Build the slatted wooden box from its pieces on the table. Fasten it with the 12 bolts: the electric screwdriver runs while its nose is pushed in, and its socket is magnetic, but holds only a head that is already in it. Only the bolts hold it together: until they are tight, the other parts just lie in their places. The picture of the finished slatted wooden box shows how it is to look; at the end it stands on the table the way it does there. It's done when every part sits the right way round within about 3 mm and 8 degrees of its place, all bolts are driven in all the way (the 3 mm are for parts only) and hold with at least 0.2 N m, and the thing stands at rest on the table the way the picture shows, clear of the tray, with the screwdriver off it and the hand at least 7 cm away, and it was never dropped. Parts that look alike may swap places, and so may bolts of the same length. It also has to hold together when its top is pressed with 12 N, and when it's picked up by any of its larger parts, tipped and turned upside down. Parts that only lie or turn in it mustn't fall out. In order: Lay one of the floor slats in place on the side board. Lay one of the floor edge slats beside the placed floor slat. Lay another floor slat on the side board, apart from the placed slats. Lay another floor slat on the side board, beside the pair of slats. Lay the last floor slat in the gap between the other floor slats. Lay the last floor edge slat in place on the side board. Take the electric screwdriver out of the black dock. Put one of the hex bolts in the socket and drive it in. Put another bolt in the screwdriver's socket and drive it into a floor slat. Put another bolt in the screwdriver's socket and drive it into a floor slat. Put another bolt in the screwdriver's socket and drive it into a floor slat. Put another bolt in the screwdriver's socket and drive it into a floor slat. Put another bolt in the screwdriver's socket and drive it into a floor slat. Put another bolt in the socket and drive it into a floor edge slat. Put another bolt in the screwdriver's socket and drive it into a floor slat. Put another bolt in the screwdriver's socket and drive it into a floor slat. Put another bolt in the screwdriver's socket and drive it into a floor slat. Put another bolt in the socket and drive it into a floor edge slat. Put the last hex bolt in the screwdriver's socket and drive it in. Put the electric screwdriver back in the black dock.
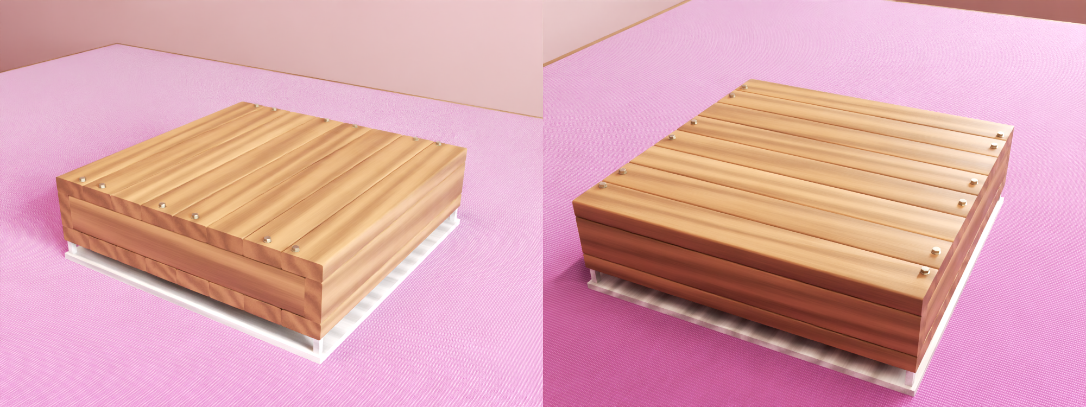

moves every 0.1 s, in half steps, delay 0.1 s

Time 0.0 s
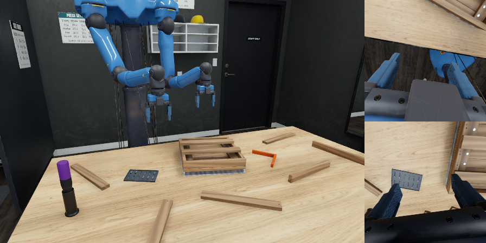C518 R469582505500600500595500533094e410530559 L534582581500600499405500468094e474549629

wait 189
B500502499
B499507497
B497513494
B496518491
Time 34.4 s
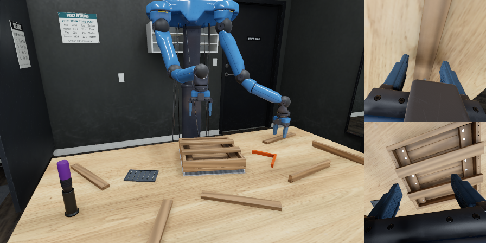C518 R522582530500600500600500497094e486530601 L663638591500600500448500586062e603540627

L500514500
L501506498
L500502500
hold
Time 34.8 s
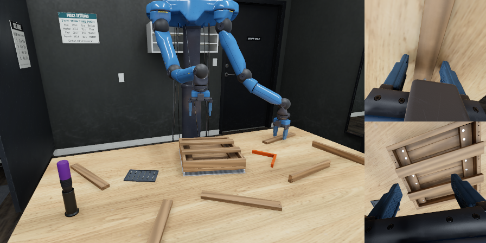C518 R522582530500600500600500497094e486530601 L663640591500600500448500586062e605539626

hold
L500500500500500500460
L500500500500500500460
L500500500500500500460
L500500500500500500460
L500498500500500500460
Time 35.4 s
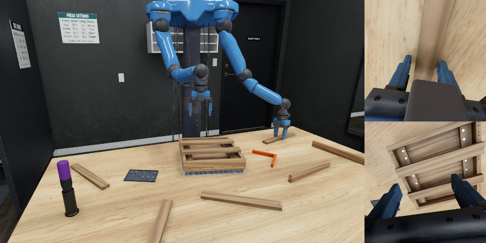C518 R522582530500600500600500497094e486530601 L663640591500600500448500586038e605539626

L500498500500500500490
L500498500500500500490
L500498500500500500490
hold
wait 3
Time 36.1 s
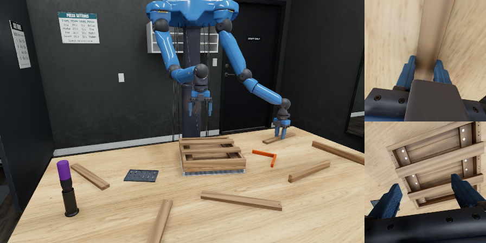C518 R522582530500600500600500497094e486530601 L663640591500600500448500586037e605539626

hold
hold
L499500502
hold
hold
hold
L500498500
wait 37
R507502501500498497500 L500494500
R519506502499496492500 L502486501
R537512502497492482500 L500474500
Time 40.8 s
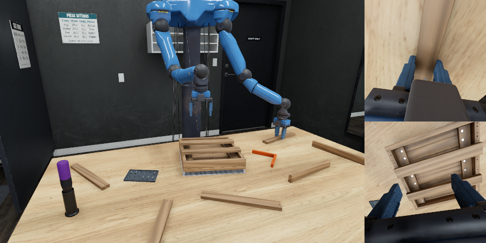C518 R525584530505600500600495500094e486530601 L663638591500600500448500586037e604539626

R554518503495488471500 L496462499
R572522504494484462500 L485454493499498507500
R585526506494482457500 L469452488499494514500
R592528507492480453500 L445456476497492523500
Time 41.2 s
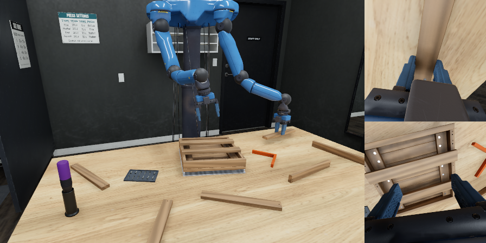C518 R542589531533594498594467513094e485532603 L658628589493600499446497584037e599542629

R593526505492480453500 L424462464495490532500
R583522505492482455500 L413464455493488538500
R572516506493484461500 L406464450493486541500
R553512504495488471500 L403460448493484543500
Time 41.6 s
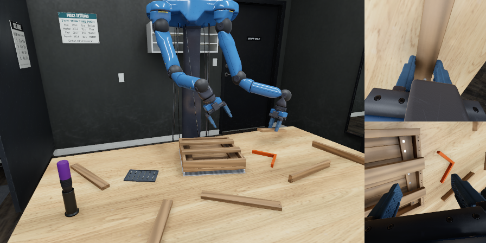C518 R559594532560580500577442527094e487531602 L639620579466594492440485579037e596543628

R534506502496494479500 L403458445492484545500
R517504501 L403458445491486544500
R504502501500498497500 L405458446492486542500
L405460446492486542500
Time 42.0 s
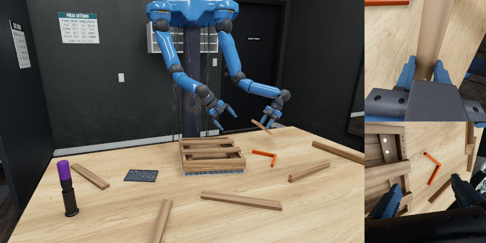C518 R563595532565576501572437529094e488529600 L618611567440578482439470573037e594543627

L403460448493486543500
L412464453493486541500
L421468457492488535500
L440474470494490526500
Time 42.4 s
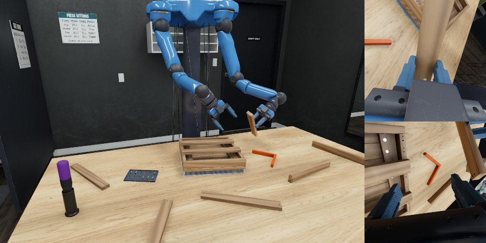C518 R563595532565576501572437529094e488529600 L601605558424560473442458570037e590544626

L461482481498492519500
L479490491
L494496498499500504500
L500498500499500502500
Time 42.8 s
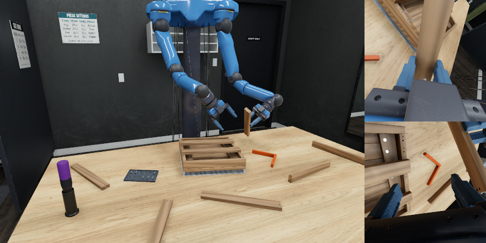C518 R563595532565576501572437529094e488529600 L595602556420553470444454569037e589544627

hold
hold
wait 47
R500496500 L497500500500498500500
R503486500502504501500 L494500498504494501500
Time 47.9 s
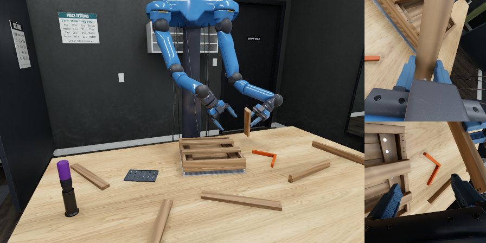C518 R563594532565576501572437529094e488529600 L595602556421553470443454568037e589544627

R507474498507508503500 L485502496508486499500
R514456498512510507500 L473504489514476498500
R522436498517514511500 L463506486521466499500
R527424496520520513500 L456508485524460499500
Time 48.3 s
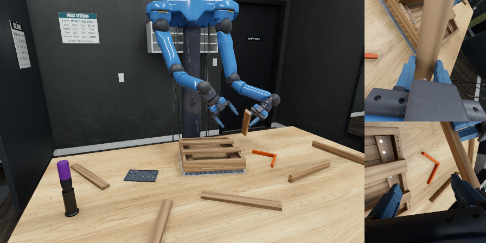C518 R566585531561579502577439517094e490527599 L590603553427557463432447552037e582547632

R529418495524522514500 L453510485525456497500
R532414495524522514500 L453510485527454498500
R529416495524522514500 L456510485526454500500
R528424497521518512500 L454510486526456500500
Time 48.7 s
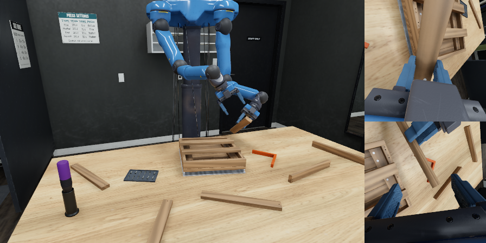C518 R572569530554584506584446496094e498519593 L581605551440566454421442519037e571549643

R522436498517516511500 L453512488527456498500
R515456497512510507500 L456510488525456497500
R510472498507506503500 L457508486525456497500
L457508486526458500500
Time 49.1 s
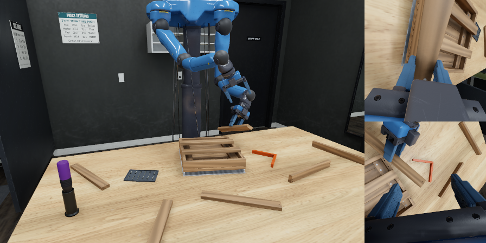C518 R576556529549586511586454480094e502511589 L570608547461578451421444475037e567549650

L457508486526460500500
L456506488524458499500
L456504488524458499500
L455506492526458500500
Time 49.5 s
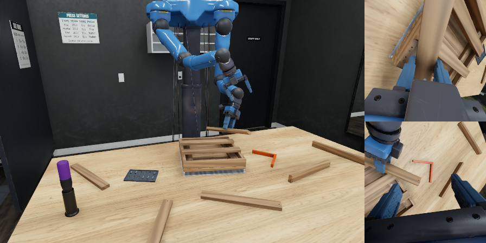C518 R576556529549587511586454480094e503511589 L560610544476587456434452442037e568549649

L454508494527458498500
L454506494527456498500
L454508494527454498500
L451508494527456498500
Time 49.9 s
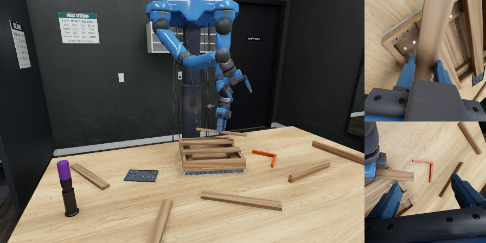C518 R576556529549586511586454480094e503511589 L551612543488594467454466418037e567549639

L450508496528456500500
L449506493528454500500
L449504493526456500500
L453502495524460499500
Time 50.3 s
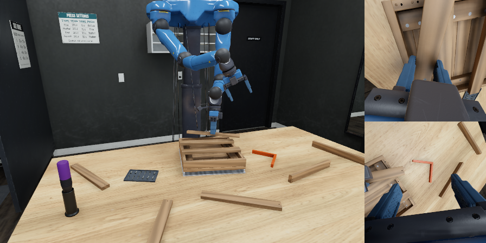C518 R576556529549586511586454480094e503511589 L540614541497599486485485402037e562546624

L460502496521466499500
L473500496516476500500
L484498497508486499500
L493498499
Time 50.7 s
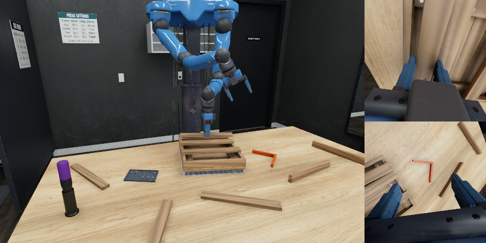C518 R576556529549586511586454480094e503511589 L532615540500600500508500400037e557542615

hold
hold
hold
hold
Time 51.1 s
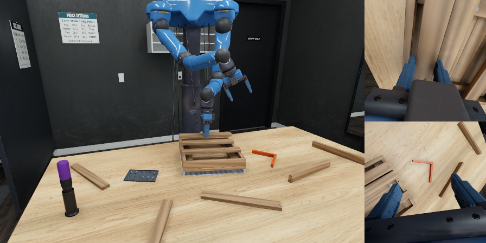C518 R576556529549586511586454480094e503511589 L532615540500600500509500400037e557542615

hold
hold
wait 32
L500508500
L502522501500498503500
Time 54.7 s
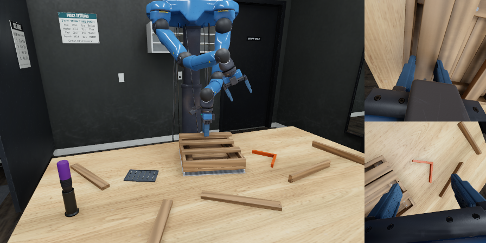C518 R576556529549586511586454480094e503511589 L532615540500600500509500400037e557542614

L503522497
L502512491
L500504490
L499504494
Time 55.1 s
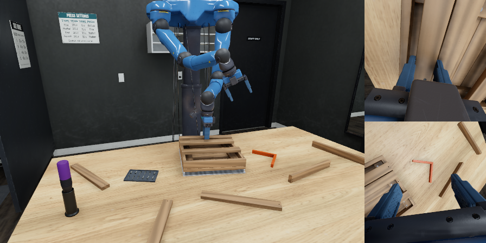C518 R576556529549586511586454480094e503511589 L532619539499600500510500400037e557541612

L500504497
L501504498
L501506498
R500500500502500501500
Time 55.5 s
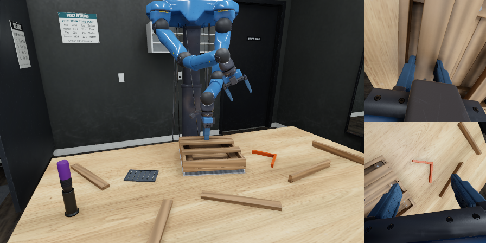C518 R576556530549586511586454480094e503511589 L532619539499600500509500400037e557541612

hold
hold
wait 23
L500506500500500500514
L500506500500500500509
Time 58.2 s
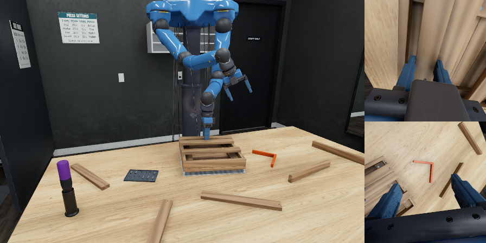C518 R576556530549587511587454480094e503511589 L532619539499600500509500400037e557541612

hold
hold
hold
L501500498
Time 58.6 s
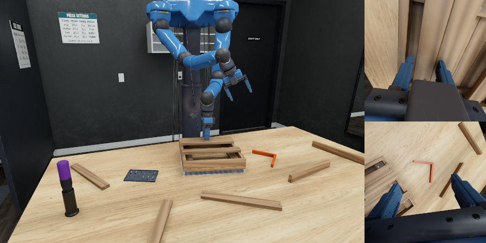C518 R576556530549587511587454480094e503511589 L532619539499600499509499400046e557541612

L503492500502500501472
L502488501
hold
hold
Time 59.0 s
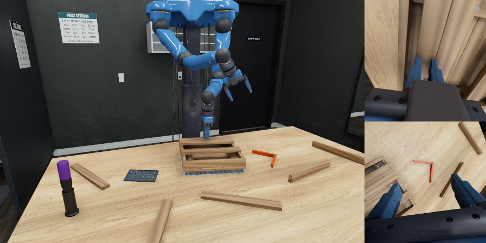C518 R576556529549587512587454480094e503511589 L532618539499600500509500400017e557541613

hold
L500502500
L498506499
L498510499
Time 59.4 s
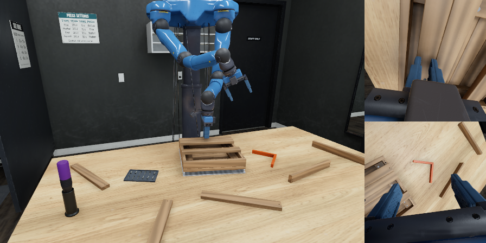C518 R576556530549587511587454480094e503511589 L532619539499600500509500400017e557541612

L500510500
R500500500 L500508500
hold
hold
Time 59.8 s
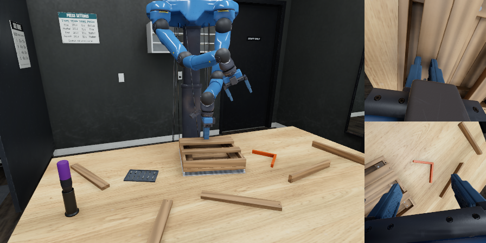C518 R576556530549587511587454480094e503510589 L532620539499600500509500400017e557541612

hold
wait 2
L500506500500500500500
hold
hold
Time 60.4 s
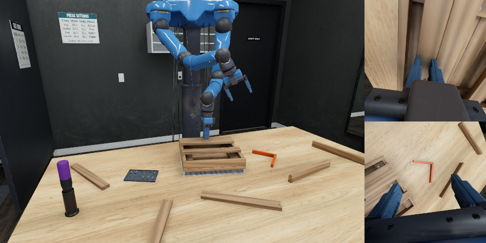C518 R576556530549587511587454480094e503510589 L532620539500600500509500400017e556541611

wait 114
L500504500
L500498500
L500486500
L500472500
L500464500500500500525
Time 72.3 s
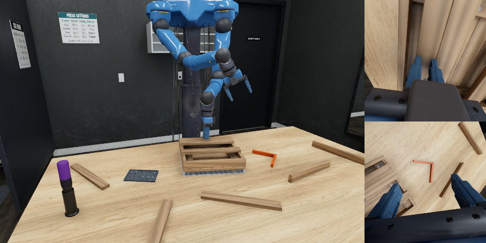C518 R576556529549587512587454480094e503510589 L532616538499600500509500400017e557541613

L499468502
L499478502
L500490500
hold
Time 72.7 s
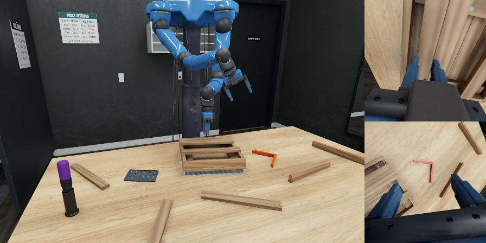C518 R576556530549587511587454480094e503510589 L532612539499600500509500400040e557542613

L500500500
hold
hold
hold
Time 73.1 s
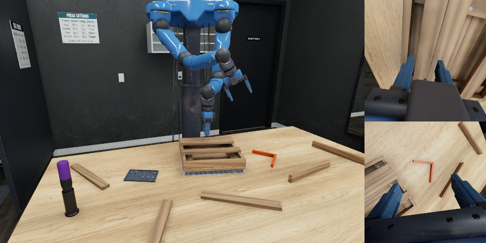C518 R576556529549587512587454480094e503510589 L532612539499600500509500400042e557542613

hold
hold
hold
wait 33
B499501500
